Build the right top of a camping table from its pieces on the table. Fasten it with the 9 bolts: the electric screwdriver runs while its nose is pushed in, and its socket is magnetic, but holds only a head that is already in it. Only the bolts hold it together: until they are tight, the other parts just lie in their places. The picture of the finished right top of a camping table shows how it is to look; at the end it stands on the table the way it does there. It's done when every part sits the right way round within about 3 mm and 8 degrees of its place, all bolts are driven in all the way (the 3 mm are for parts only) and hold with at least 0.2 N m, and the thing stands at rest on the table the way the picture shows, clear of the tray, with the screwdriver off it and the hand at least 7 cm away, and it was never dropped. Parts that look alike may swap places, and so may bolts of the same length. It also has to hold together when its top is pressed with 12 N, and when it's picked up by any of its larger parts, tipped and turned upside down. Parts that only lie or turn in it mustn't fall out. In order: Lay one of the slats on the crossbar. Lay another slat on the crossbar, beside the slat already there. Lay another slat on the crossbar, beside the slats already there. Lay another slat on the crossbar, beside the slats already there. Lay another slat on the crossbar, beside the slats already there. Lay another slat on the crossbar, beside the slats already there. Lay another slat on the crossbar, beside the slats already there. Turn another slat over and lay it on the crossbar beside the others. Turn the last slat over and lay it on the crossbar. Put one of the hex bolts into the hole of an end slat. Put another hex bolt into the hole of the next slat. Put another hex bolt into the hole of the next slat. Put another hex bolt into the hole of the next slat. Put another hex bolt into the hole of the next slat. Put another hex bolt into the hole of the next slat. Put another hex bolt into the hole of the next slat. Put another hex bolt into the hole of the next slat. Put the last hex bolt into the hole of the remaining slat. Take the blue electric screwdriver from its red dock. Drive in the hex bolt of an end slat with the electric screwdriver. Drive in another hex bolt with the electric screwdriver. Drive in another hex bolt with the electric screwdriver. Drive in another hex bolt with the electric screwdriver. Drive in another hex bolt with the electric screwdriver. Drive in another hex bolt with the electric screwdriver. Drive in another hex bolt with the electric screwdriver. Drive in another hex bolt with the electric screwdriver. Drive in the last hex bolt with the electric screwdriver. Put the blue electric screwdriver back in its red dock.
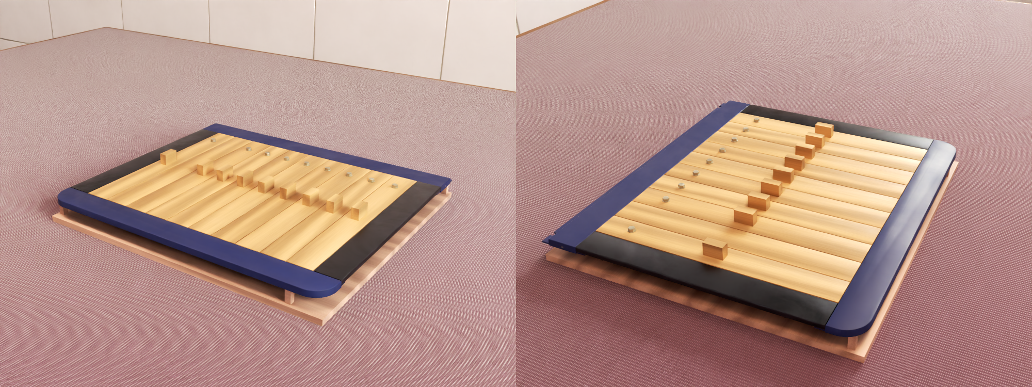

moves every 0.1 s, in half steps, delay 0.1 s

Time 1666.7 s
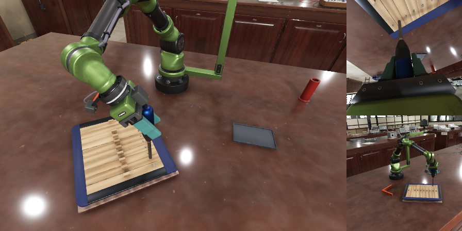C542 R490587336557582506492499600040e474518406

hold
hold
hold
hold
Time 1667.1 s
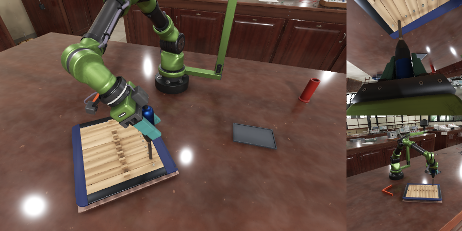C542 R490587336557582506492499600040e474519406

hold
R501508498
hold
hold
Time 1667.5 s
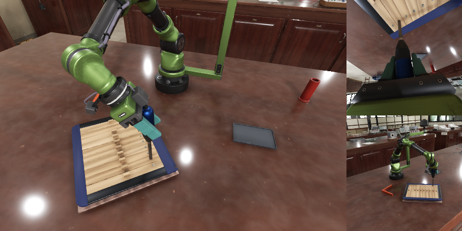C542 R490588336557582506492499600040e474519406

R500506500
hold
R500508500
hold
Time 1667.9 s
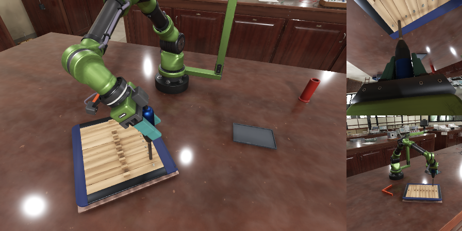C542 R490588336557582506492499600040e474519406

hold
hold
R500508500
hold
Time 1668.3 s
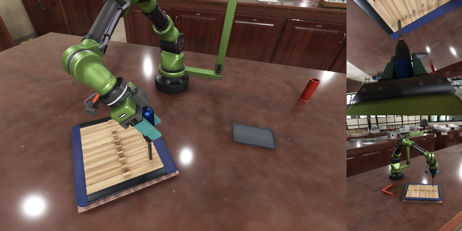C542 R490588336557582506492499600040e474519406

hold
R500508500
hold
hold
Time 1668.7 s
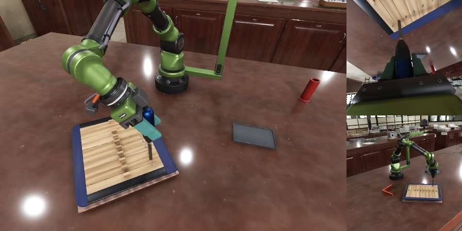C542 R490588336557582506492499600040e474519406

R500508500
hold
R500508500
R500508500
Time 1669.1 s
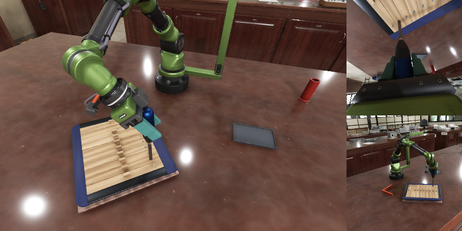C542 R490588336557582506491499600040e473519406

hold
R500508500
hold
R500508500
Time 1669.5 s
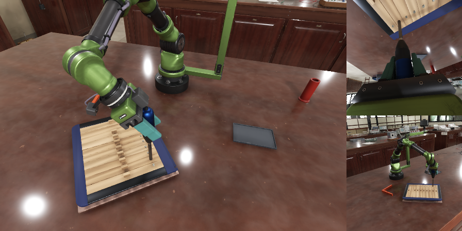C542 R490589336557582506491499600040e473519406

hold
hold
hold
hold
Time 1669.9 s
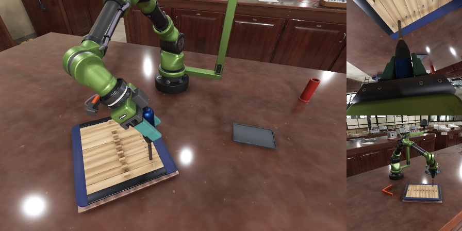C542 R490589337557582506491499600040e473519406

hold
hold
hold
hold
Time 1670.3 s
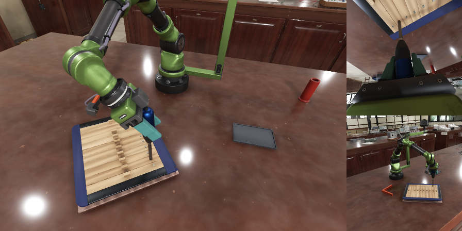C542 R490589337557582506491499600040e473519406

hold
hold
hold
R500504500
R500500500500498500500
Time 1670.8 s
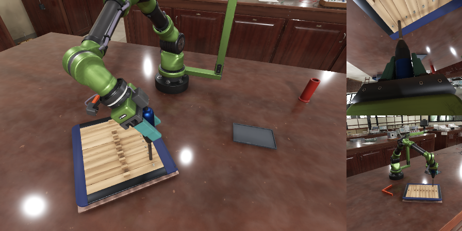C542 R490589337557582506491499600040e473519406

R500496500500496500500
R502498501498494499500
R502494501498494499500
R500482500
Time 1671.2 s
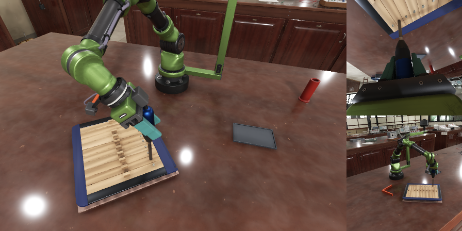C542 R490588337557582507489499599040e473519406

R501478498
hold
R500496500
hold
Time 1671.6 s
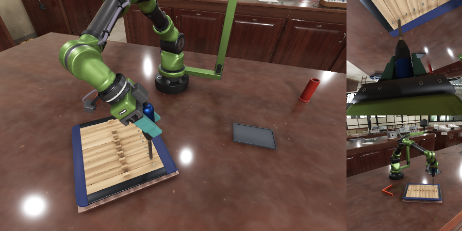C542 R490585337557582507488500599040e474519406

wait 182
R502498494
R509498482
R512500474
R512502474
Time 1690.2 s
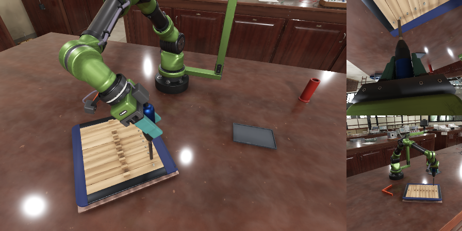C542 R491585335557582507488500599040e474520405

R507502481
R501502492
R499504497
R500506500
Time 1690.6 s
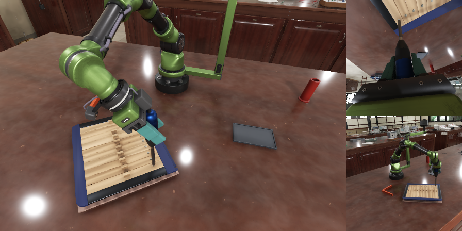C542 R492586331557582508487500599040e474523402

R500506500
R498506499
hold
R499506502
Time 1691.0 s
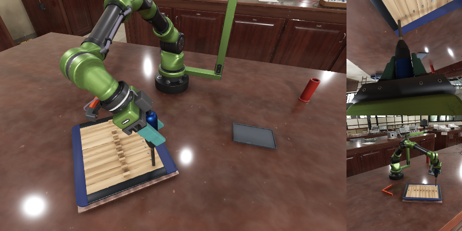C542 R492587331558581507488500599040e474523401

R500504500
R501500498
R501496498
R500494500
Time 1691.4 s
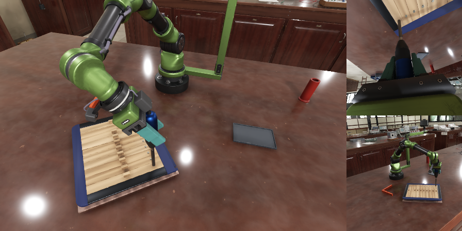C542 R492587331557582508488499599040e474523401

hold
R500496500
hold
R500502500
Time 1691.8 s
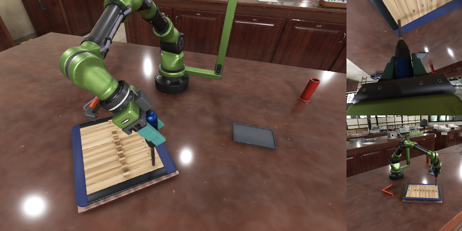C542 R492586331557582507488500599040e474523401

R500504500
R500504500
R501506498
R500508500
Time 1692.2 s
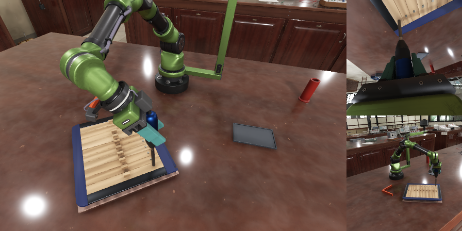C542 R492587331557582508488499599040e474523401

R500508500
R500508500
R500508500500500500500
hold
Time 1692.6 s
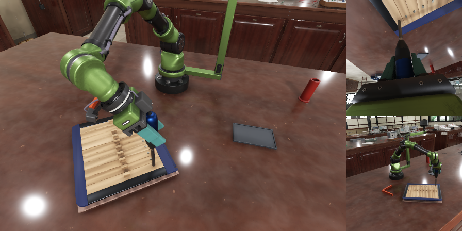C542 R492587331557582508488499599040e474523401

R500508500
hold
R500508500
hold
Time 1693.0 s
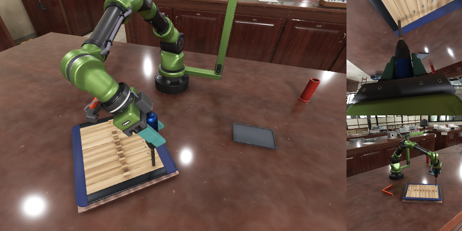C542 R492587331557582508488499599040e474523401

R500508500
hold
R500508500
hold
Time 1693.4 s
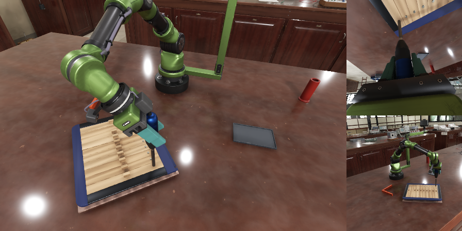C542 R492588331557582508488499599040e474523401

R500510500
hold
hold
hold
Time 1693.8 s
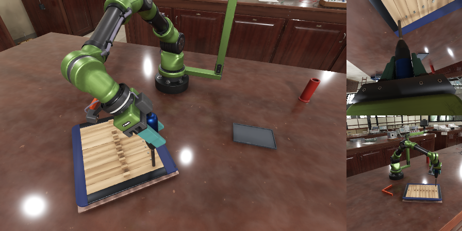C542 R492588331557582508488499599040e474523401

hold
hold
hold
R500508500
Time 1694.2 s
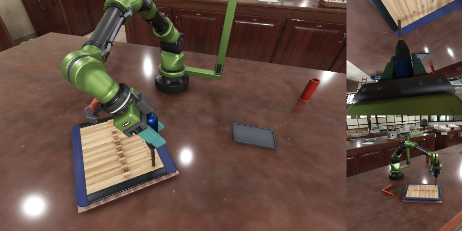C542 R492588331557582508488499599040e474524401

hold
hold
R500508500
hold
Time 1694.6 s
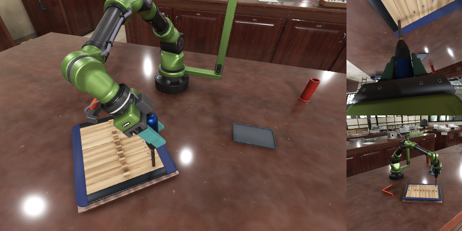C542 R492588331557582508488499599040e474524401

R499510502
hold
hold
hold
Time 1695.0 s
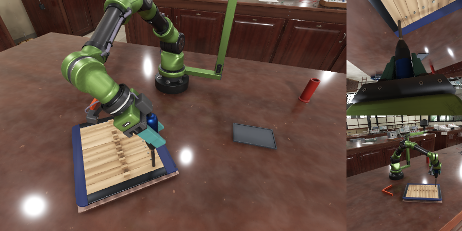C542 R492588331557582508488499599040e474523401

hold
R500510500
hold
hold
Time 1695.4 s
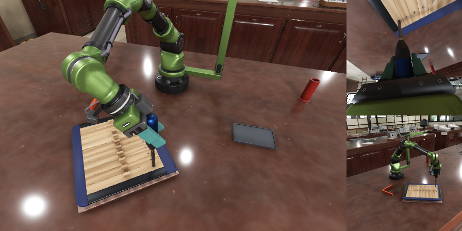C542 R492589331557582508488499599040e474524401

hold
hold
hold
hold
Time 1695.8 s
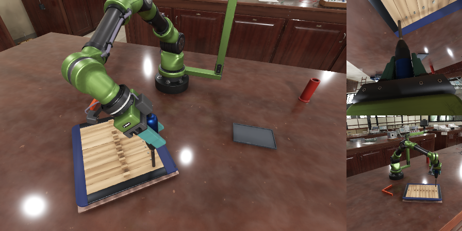C542 R492589331557582508487499599040e474524401

hold
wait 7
R499504502
R499500502500498500500
R499500502500496500500
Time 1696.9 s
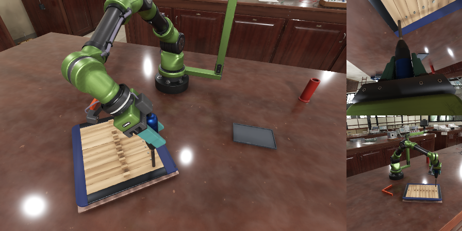C542 R492588331557582508488500599040e474523401

R499500502500494500500
R500492500
R500484500
R500480500
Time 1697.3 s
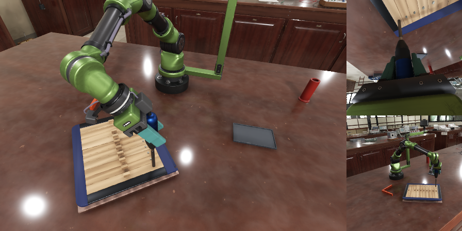C542 R492587331557582509485500599040e474524401

hold
hold
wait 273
R500496500
R500480500
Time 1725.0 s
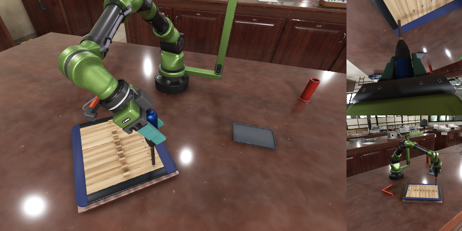C542 R492585331557582509485500599040e474523401

R506460502
R529448515500498500500
R560450528503496499500
R581460540503496499500
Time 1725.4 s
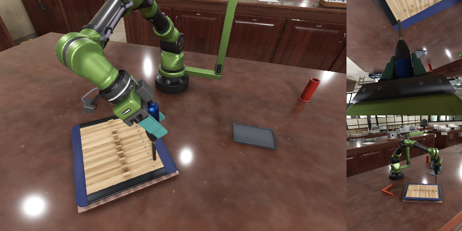C542 R495579332557582509484500599040e476521403

R589470548503496499500
R595476550503496499500
R595482550503494499500
R593486547503494499500
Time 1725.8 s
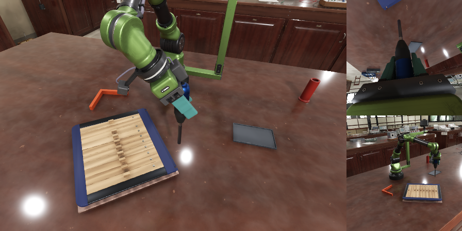C542 R513572342557581512481498598040e483511411

R592488545503496499500
R594486545503496499500
R595486548503496499500
R595486548503496499500
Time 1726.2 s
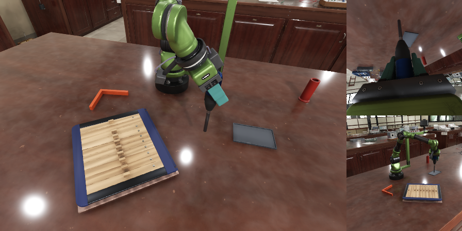C542 R533570352557580516478497597040e490505418

R594486545503496499500
R594484545503494499500
R594486545503494499500
R596488546501496498500
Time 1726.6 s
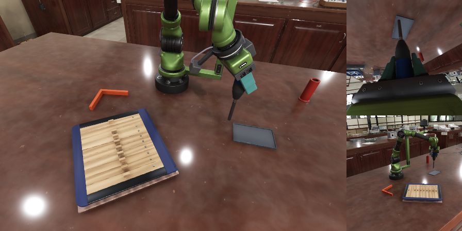C542 R554567362557580519475495597040e497502422

R597490549501496498500
R598490551503496499500
R599490549503496499500
R598492547503496499500
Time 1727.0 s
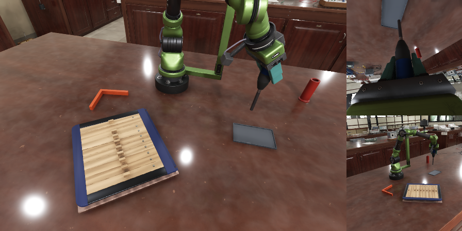C542 R574565372557579522471494596040e502502424

R596494546503496499500e537506492
R596496546501496498500
R598496547501496496500
R598496547503496497500
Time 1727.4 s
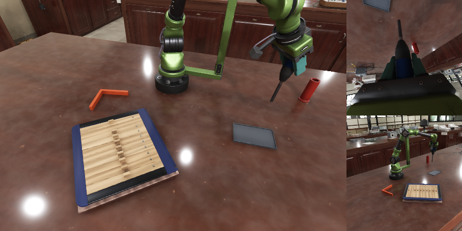C542 R595564382557578525468492595040e510503422

R595496548503496499500
R593498547503496499500
R593498547501496498500
R593500547501496498500
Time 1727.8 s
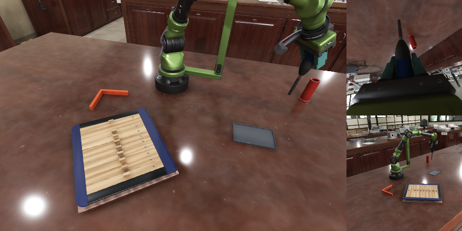C542 R616564392557577529465491593040e520507419

R596500546501496498500
R595500543503496499500
R594498545503496499500e569550485
R594498545501496496500e568560482
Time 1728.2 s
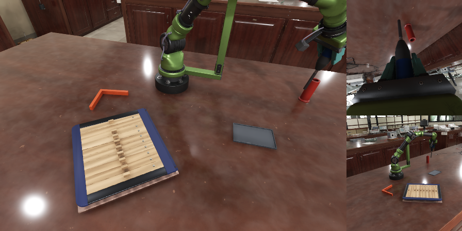C542 R636564403556577532462490592040e534514417

R590498544501496496500e572566488
R568500546e554550498
R543500552e531526503
R528500551
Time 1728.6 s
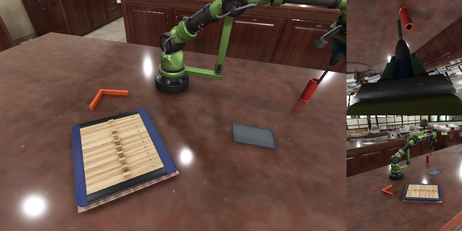C542 R654564413555576535459489590040e548526415

R523500547500500500500e517518500
R518500537e515524493
R514498524e512522491
hold
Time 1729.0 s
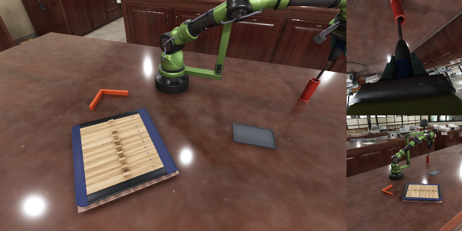C542 R659565423556576534459489591040e551530415

R503498503
hold
hold
R498498499
hold
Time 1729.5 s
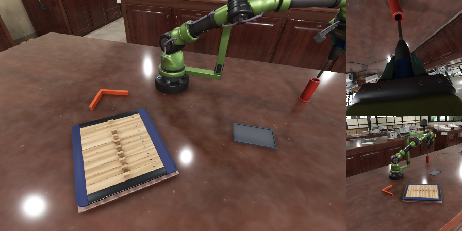C542 R661565425556576534459489591040e552531415

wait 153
R500504500
R500518504497500501500e500506494
R502532511492500504500e501510492
R505540517488500504500
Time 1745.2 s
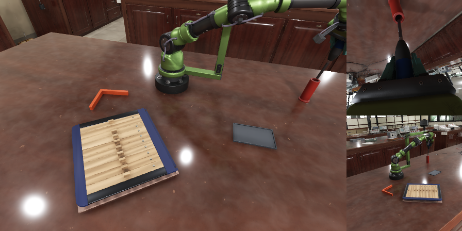C542 R661566425556576534459490591040e552532414

R504542518488500504500e506510500
R505546517488500504500
R505548510489500502500e507520492
R502548507493500502500
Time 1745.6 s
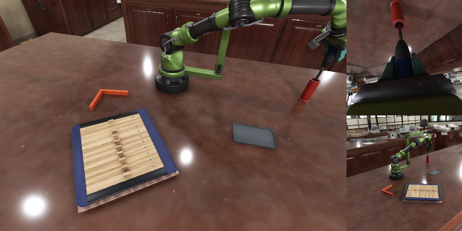C542 R662576429553580527459497591040e553534414

R499548502497500501500
R497548501
R497546501e501520485
R498540499
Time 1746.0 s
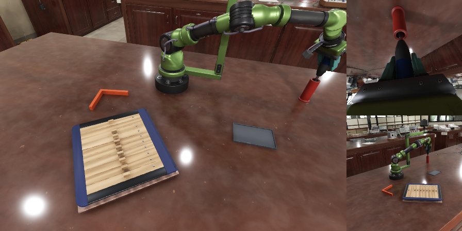C542 R662586430553582524459500591040e554538411

R500528500
R501514498
hold
hold
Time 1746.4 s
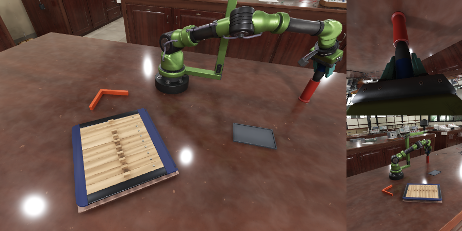C542 R662593430553582524459499591040e554540409

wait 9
R500500500498500499518
hold
hold
hold
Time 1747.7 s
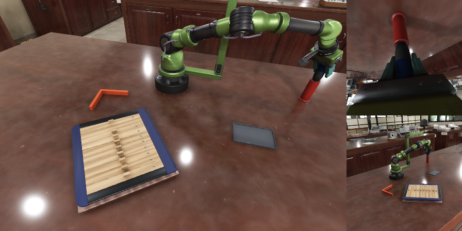C542 R662593430552582524459500591040e554540409

hold
hold
hold
R492492497
R483478494
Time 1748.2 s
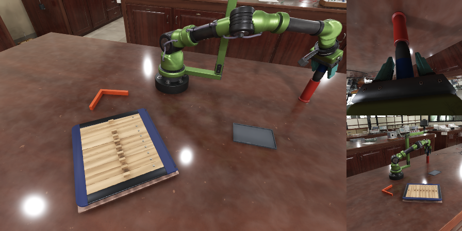C542 R662593430553582523459500591058e554540410

R467462486
R451454478
R438456471
R434464471
